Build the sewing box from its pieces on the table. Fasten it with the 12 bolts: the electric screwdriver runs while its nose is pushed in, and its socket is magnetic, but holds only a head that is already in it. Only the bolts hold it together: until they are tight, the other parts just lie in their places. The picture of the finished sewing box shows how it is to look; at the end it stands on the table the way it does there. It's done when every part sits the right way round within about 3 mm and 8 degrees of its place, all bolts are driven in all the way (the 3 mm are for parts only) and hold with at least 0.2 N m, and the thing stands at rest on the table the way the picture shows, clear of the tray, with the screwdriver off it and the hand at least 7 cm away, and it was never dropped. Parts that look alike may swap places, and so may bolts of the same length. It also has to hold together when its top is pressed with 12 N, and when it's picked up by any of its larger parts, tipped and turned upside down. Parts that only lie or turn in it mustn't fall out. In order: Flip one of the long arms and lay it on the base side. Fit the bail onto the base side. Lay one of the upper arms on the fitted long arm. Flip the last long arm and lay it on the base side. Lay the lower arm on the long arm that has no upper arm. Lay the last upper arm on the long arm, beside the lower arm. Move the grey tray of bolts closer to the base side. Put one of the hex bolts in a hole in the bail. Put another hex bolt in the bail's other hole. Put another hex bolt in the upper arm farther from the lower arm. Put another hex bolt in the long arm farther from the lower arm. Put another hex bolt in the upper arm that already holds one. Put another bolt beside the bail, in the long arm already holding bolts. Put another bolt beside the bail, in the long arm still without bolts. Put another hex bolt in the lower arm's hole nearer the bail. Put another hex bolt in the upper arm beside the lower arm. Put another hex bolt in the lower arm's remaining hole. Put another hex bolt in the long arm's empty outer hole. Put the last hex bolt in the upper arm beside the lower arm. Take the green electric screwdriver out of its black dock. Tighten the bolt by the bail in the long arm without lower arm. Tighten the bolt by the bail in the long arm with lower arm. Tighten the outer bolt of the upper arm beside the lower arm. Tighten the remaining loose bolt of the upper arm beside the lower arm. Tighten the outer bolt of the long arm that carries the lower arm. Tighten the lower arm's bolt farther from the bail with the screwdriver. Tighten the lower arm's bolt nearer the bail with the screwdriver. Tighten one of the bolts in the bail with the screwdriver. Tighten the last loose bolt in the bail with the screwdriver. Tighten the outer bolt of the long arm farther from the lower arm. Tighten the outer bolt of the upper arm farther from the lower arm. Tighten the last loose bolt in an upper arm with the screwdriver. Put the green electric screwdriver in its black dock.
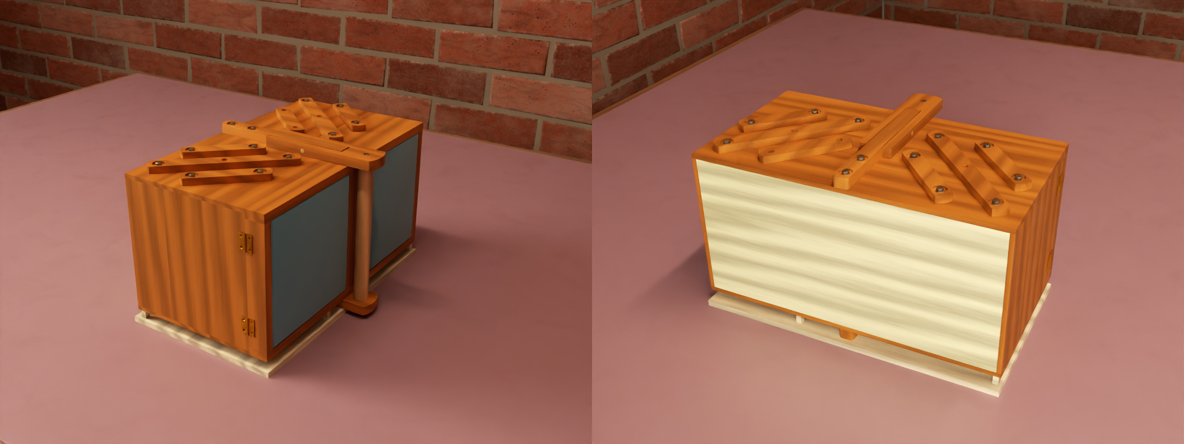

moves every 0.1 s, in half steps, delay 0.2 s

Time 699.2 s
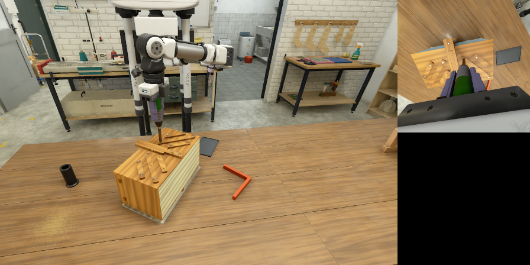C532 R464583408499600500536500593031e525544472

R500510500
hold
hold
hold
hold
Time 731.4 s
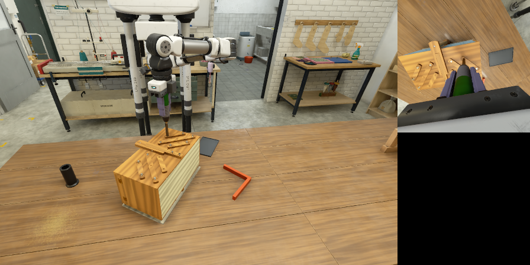C532 R469584419500600500536500593031e529539485

hold
hold
hold
hold
hold
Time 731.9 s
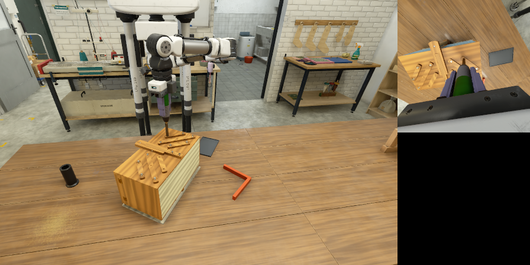C532 R469584419500600500536500593031e529539485

R498510500
hold
hold
hold
hold
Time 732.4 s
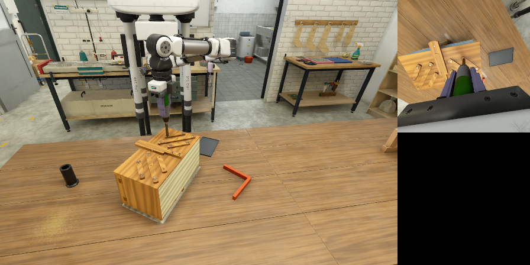C532 R469585419500600500536500593031e529539485

R500510500
hold
hold
hold
hold
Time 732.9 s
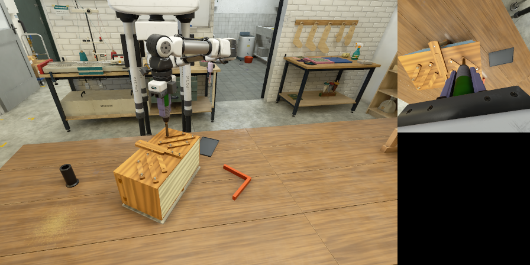C532 R469585419499600500536500593031e529540485

R498510500
hold
hold
hold
hold
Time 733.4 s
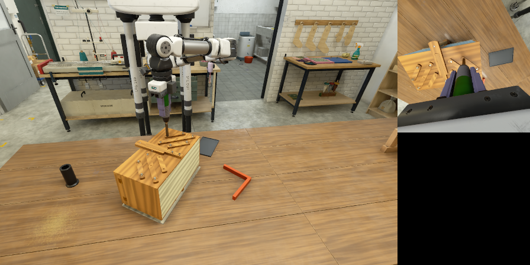C532 R469585419500600500536500593031e529540485

hold
hold
hold
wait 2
Re483716430
hold
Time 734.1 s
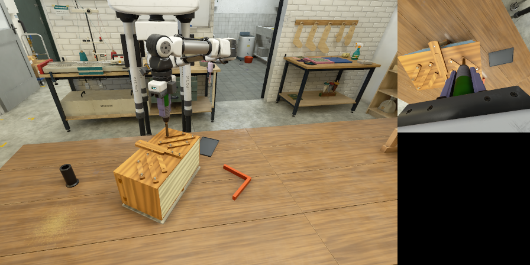C532 R469585419500600500536500593031e529540485

R502500498e486624459
R504484499e502500502
R500476502e508456513
R500482500e506462513
R518486499e510458524
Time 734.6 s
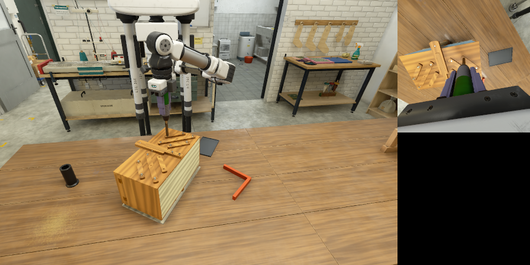C532 R469582419499600500536500593031e528559477

R540484500e516446543
R561478501e519434560
R573480501e516436565
R575486500e510440562
R571498499e505444556
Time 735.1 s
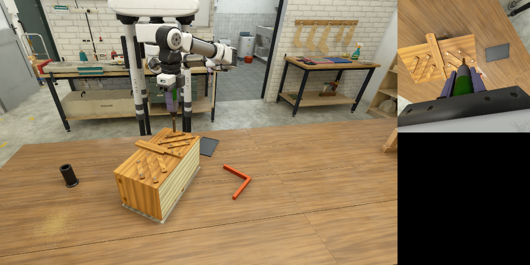C532 R481578419499600500536500593031e532545489

R555502499e504464541
R536504500
R518504501
R506500499
R502498500
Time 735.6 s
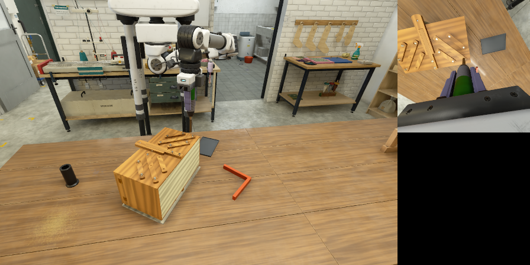C532 R493578419499600500536500593031e533538498

hold
hold
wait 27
R500502500
R502508500
R504512499
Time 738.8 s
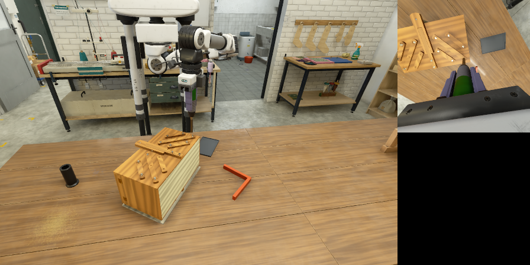C532 R494579419499600500536500593031e533539498

R504516499
R502518498
R502518500
R500518500
R500516500
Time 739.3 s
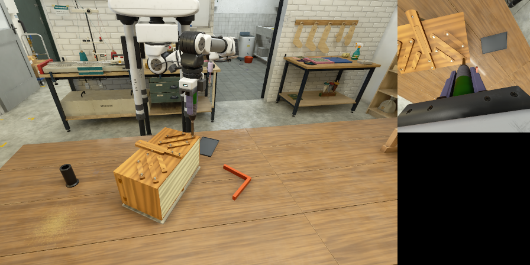C532 R494582419499600500536501593031e534541498

hold
R500508500
hold
hold
hold
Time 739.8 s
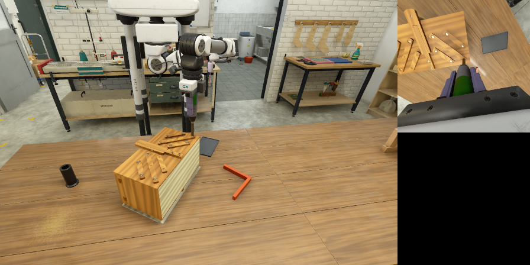C532 R494583419499600499536501593031e534542498

hold
hold
R500510500
hold
hold
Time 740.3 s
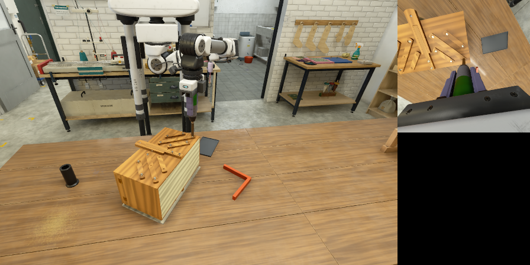C532 R494583419499600500536501593031e534542498

hold
hold
hold
hold
hold
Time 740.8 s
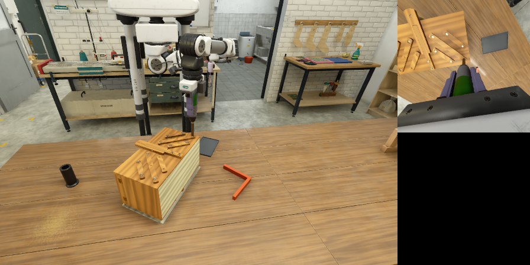C532 R494584419499600500536501593031e534542498

R500510500
hold
hold
hold
hold
